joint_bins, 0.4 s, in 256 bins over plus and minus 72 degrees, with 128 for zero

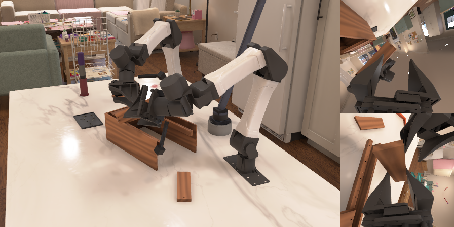R joints 39 16 93 17 64 78, 383 106 969, 30 80 -53, 27 46 85, 42. L joints -4 -18 133 -1 32 -58, 423 202 967, 54 -81 -22, 73 33 59, 66. Camera 699 1231 1443, -33 -86 -40, -93 36 0

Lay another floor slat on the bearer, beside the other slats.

139 124 119 166 162 87 110 129 130 122 150 153 168 235
